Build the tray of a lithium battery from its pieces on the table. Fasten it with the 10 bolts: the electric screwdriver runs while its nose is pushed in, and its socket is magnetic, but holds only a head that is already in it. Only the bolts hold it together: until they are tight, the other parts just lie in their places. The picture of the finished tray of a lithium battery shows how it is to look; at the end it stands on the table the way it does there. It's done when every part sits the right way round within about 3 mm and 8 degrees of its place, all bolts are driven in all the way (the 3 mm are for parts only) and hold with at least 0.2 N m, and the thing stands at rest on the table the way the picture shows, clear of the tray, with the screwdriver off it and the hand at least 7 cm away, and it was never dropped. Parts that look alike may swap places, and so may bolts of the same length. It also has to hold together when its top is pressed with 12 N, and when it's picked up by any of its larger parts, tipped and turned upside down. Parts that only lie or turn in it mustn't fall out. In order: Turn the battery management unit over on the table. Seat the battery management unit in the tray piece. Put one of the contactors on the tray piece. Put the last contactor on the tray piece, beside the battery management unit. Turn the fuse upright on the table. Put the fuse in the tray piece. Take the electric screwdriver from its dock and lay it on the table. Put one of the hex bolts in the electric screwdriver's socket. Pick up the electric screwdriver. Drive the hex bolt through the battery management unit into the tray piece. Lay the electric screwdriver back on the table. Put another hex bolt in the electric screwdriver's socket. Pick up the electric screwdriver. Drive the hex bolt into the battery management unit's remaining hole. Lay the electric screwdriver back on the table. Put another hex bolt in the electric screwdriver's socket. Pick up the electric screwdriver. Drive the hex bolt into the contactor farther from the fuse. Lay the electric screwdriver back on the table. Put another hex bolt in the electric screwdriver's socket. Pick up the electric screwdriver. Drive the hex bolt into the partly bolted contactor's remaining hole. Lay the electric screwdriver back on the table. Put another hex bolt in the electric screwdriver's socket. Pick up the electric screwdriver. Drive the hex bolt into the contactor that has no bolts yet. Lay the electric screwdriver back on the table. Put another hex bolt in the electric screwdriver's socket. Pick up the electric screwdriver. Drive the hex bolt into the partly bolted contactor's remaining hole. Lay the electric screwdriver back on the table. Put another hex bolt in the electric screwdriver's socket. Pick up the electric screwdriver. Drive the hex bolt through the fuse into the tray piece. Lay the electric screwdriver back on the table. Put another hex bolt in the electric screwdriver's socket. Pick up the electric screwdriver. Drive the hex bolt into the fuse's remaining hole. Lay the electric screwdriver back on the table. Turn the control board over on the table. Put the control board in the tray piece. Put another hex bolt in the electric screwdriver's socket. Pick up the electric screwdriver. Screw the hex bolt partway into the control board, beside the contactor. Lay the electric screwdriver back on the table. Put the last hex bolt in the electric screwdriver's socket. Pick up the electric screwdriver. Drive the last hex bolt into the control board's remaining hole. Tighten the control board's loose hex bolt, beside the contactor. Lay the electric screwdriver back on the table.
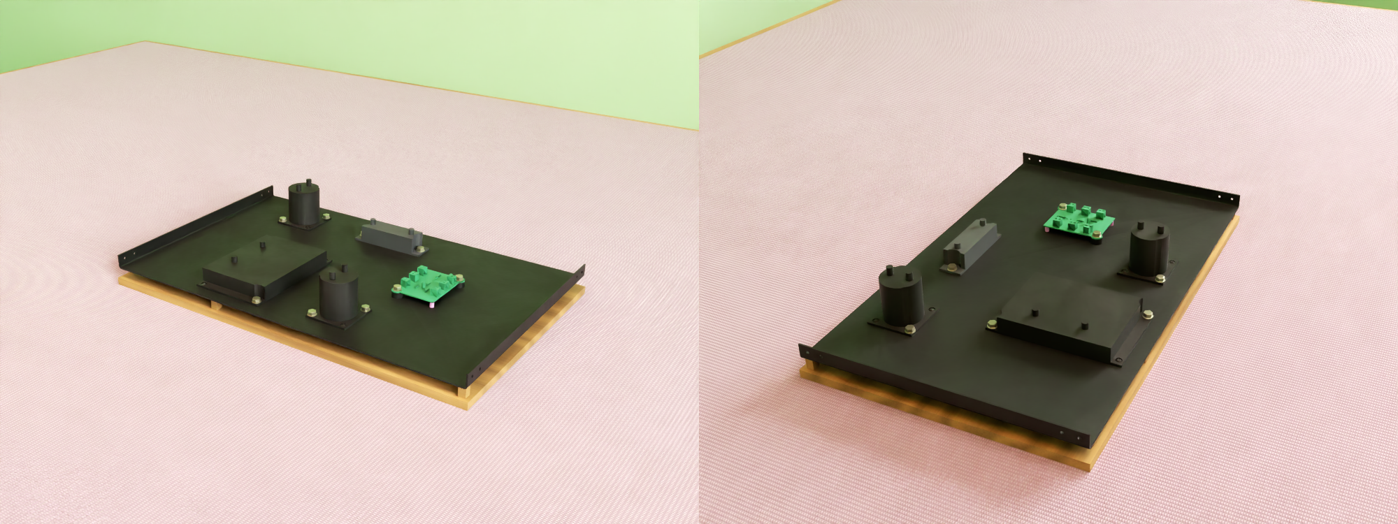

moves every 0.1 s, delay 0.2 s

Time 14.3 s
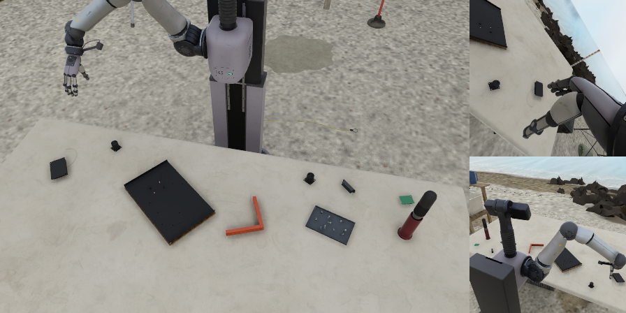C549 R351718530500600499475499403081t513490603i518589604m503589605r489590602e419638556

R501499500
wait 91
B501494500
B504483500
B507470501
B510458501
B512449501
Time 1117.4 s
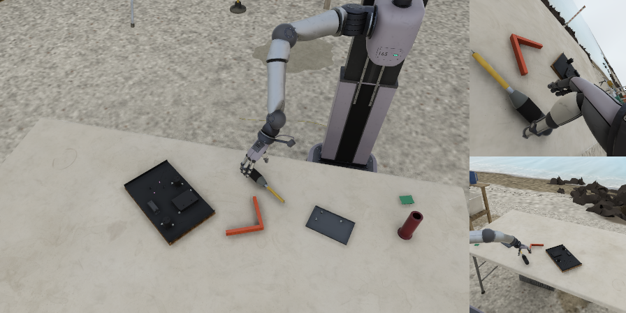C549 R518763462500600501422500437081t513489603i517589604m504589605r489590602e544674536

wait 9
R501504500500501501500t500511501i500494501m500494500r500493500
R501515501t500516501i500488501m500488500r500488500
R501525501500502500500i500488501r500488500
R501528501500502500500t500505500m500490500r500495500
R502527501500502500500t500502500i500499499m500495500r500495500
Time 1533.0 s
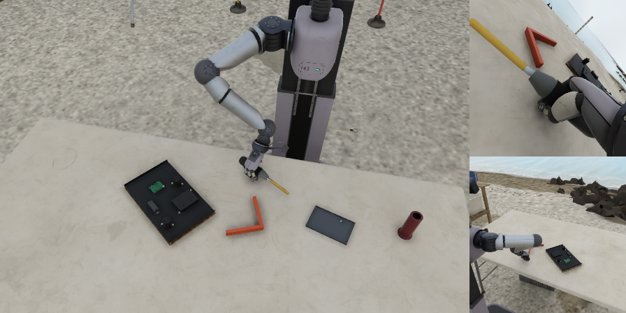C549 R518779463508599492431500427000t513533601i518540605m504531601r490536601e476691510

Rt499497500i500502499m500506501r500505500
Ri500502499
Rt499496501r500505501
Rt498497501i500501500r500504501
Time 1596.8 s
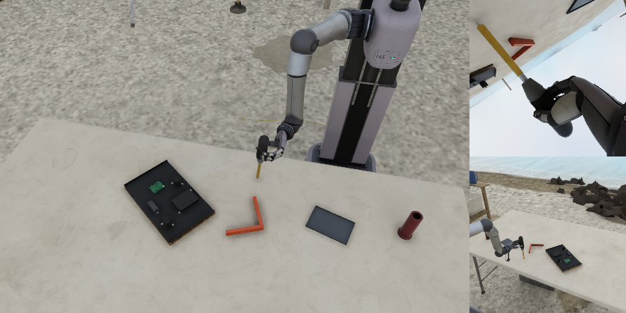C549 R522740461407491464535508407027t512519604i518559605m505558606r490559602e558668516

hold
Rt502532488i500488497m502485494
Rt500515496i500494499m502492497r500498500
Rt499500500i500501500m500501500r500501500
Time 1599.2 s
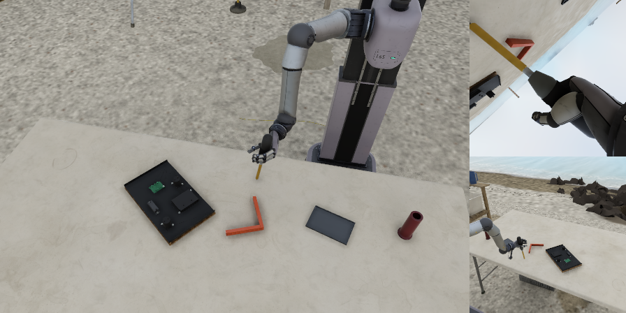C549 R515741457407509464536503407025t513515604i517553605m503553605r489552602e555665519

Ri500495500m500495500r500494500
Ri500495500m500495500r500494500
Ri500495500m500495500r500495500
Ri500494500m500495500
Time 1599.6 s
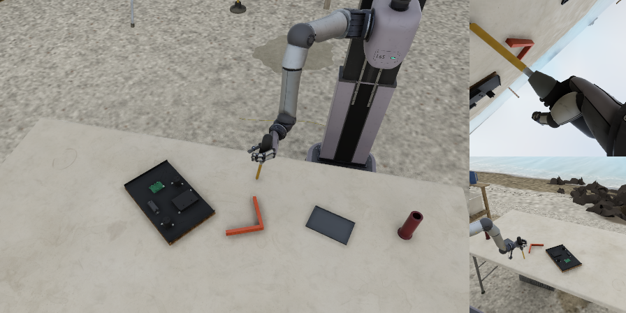C549 R515741457407509464536503407019t513515604i517547606m503547605r489546602e555665519

Rt500509499i500497498m500499499r500497500
Rt500510499i500498498
Rt500513498i500496498m500498499r500496500
hold
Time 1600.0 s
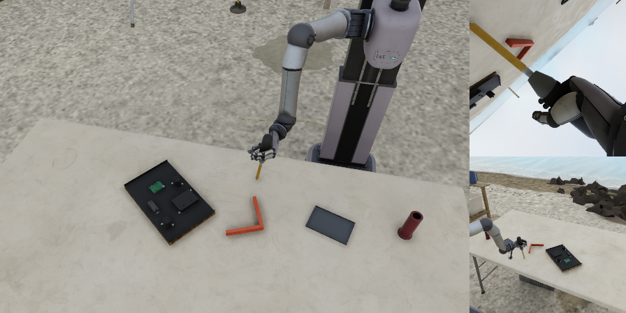C549 R515741457407509464536502407012t513518604i517542605m503543605r489542603e555665519

Rt501504500
Rt501502500i500497499
Rt501503500
Rt500505499i499496499
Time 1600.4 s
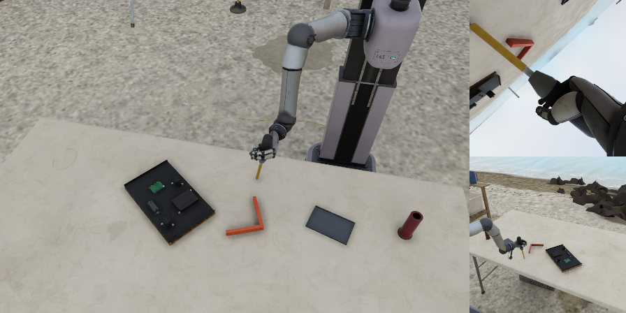C549 R515741457407509464536503407003t513526603i518540604m503541604r489539603e555665519

Rt500506499
Rt500506498i499496498m500499499
Rt501506498i500494497
Rt501506498i500494497m501498499
Rt501506499i500494498
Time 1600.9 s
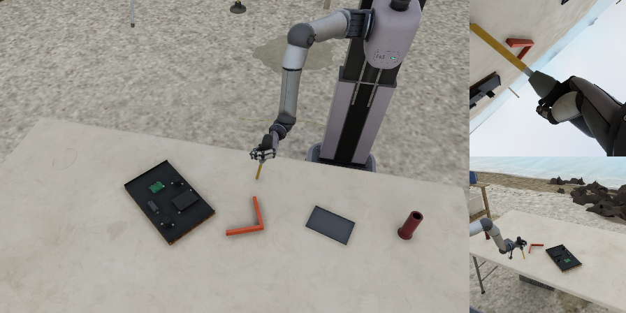C549 R515741457407509464536503407000t513529602i517539603m503540603r489539602e555665519

Rt500507499
Rt500508498i499493497
Ri499492496
Rt501509497i499491495m500499499
Ri500491495
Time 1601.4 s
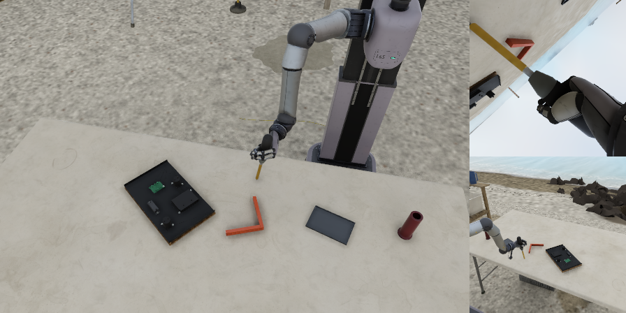C549 R515741457407509464536503407000t513531602i517539603m504539603r489539602e555665519

Rt502510497m500498499
Rt502513496i500488495m500496499
Rt502514495i501487495
Rt502515495i501486494m500496499
Rt502515494i499484492m500496498
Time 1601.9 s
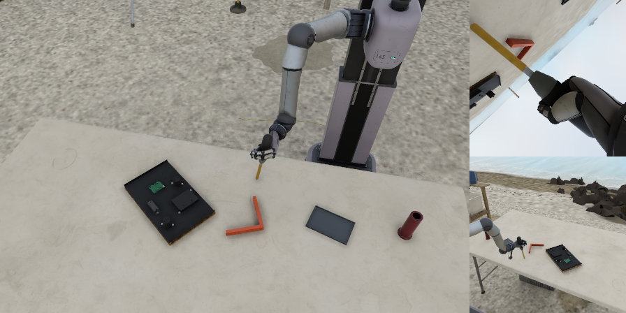C549 R515741457407509464536503407000t512531602i516539604m504538603r489539602e555665519

Ri498482491
Rt502516494i498481490
Rm500496498
Rt501516494i498482490
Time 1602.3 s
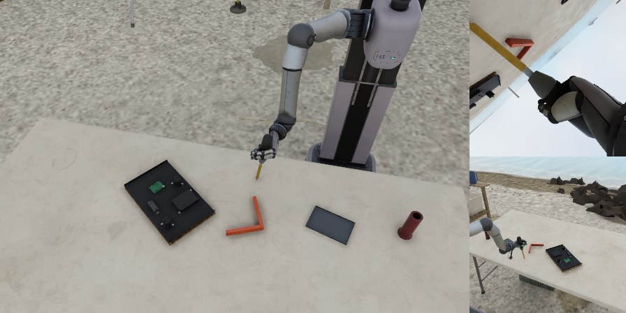C549 R515741457407508464536502407000t513533601i517540605m504536603r489539602e555665519

Rt502517493i498481490
Rt502518493i498481490m501497498
Rt502519492i498479488
Ri498479488m501496497
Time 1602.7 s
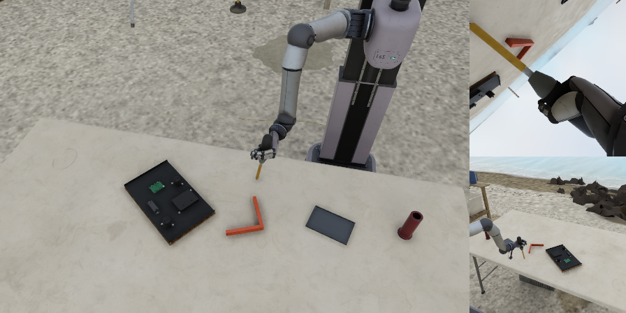C549 R515741457407508464536502407000t513534601i517540605m503535602r489539602e555665519

Rt502519492i498478488
Rt503520491i498478487
Rm500495497
hold
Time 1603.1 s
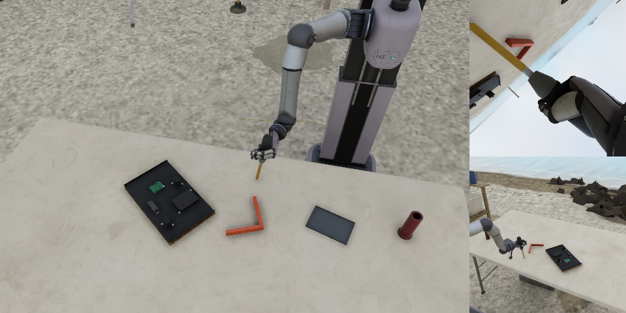C549 R515741457407508464536502407000t513534600i517540605m504535602r489539602e555665519

hold
hold
Ri497477486
Rm500496497
hold
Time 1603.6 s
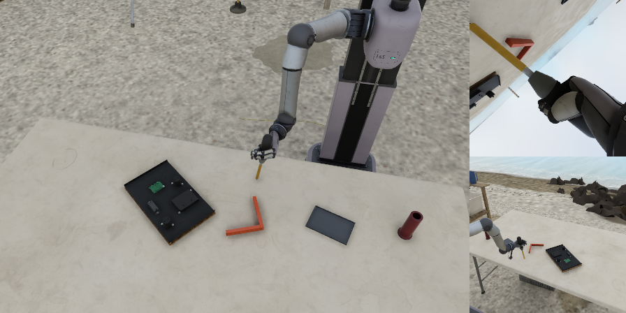C549 R515741457407509464536502407000t513534600i517540604m505535602r489539602e555665519

R501496501
R502482501t502519492
R502466501
R502454500e500463517
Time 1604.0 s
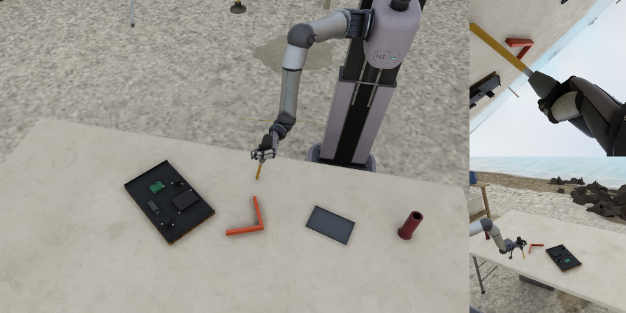C549 R515741457407509464536502407000t513535600i518539604m504534602r489539602e555665519

R502451500
R501452500
R500456499t502518492
R501470499
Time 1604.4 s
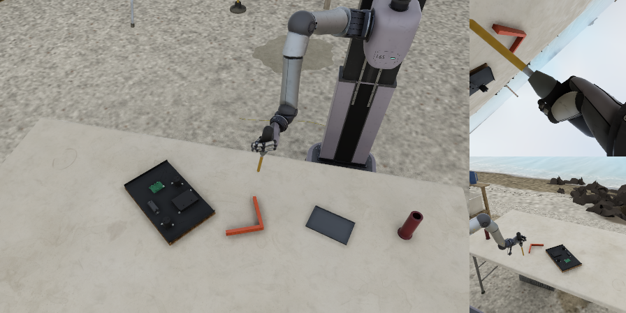C549 R515726457407509464536502407000t513535600i518539604m504534602r489539602e556651525

R501484500i497476485
Rt502518493
hold
hold
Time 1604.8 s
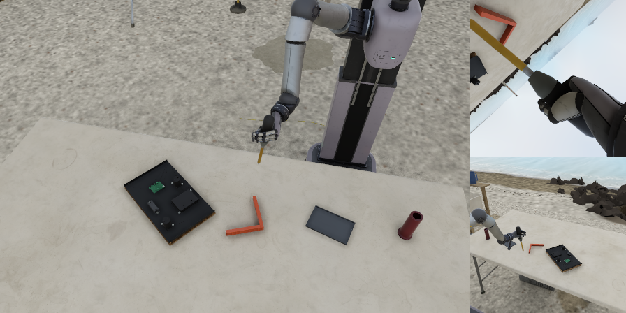C549 R515717456407509464536502407000t513535600i518539604m504534602r489539602e557646528

hold
hold
B501497500
B502490500
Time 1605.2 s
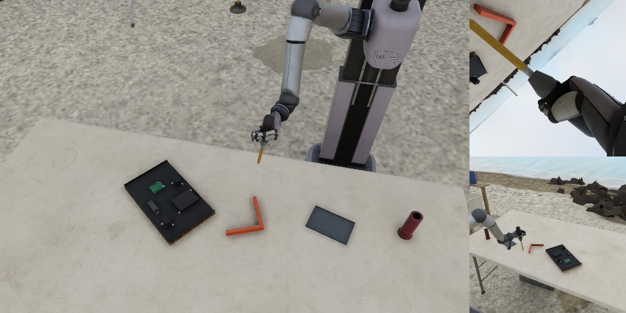C549 R515717456407508464536502407000t513534601i517539604m504534602r489539602e557646528

Rt502518493i497475484 B503482500
B505473500
B507465500
B509457500
